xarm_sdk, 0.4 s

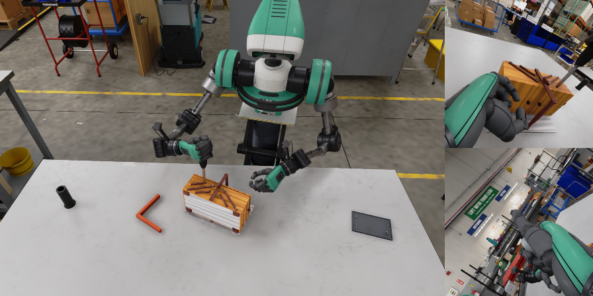R 523 -128 362, -60 77 21, 80 59 12, 0, tips 67 95 79, 21 33 70, 5 30 60, -11 28 57, -27 36 68. L 504 0 142, 0 -89 -46, -100 3 -5, 4, tips 18 -33 107, 18 -61 108, 6 -43 74, -10 -40 66, -21 -38 59. Base. Camera 1273 101 1053, -70 -19 -69, -26 97 -1
right.set_servo_cartesian([523.1, -127.8, 362.1, 29.7, -76.1, -82.5])
right.set_gripper_position(0)
right.move_thumb(67.1, 95.0, 79.1)
right.move_index(21.3, 32.9, 70.1)
right.move_middle(5.2, 29.7, 60.4)
right.move_ring(-11.2, 28.0, 56.8)
right.move_little(-27.1, 36.2, 68.1)
left.set_servo_cartesian([504.3, 0.4, 141.7, -174.0, -62.6, -96.9])
left.set_gripper_position(38)
left.move_thumb(17.9, -33.1, 106.7)
left.move_index(18.4, -61.5, 108.1)
left.move_middle(6.2, -43.2, 74.4)
left.move_ring(-10.0, -40.1, 65.8)
left.move_little(-21.0, -38.5, 59.1)
base.move(0.0, 0.0, 0.0)

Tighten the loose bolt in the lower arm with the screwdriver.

right.set_servo_cartesian([524.5, -128.1, 358.6, 27.1, -75.8, -80.1])
right.move_thumb(64.4, 95.7, 79.5)
right.move_index(21.4, 34.7, 63.0)
right.move_middle(5.0, 33.2, 57.1)
right.move_ring(-11.0, 29.8, 53.0)
right.move_little(-27.3, 37.4, 64.9)
left.set_servo_cartesian([505.0, 0.1, 141.3, -174.1, -62.6, -96.8])
left.set_gripper_position(33)
left.move_index(18.5, -60.9, 108.1)
left.move_middle(6.2, -43.3, 74.6)
left.move_ring(-10.0, -40.0, 65.3)
left.move_little(-20.8, -38.5, 59.1)
base.move(0.1, 0.0, 0.0)
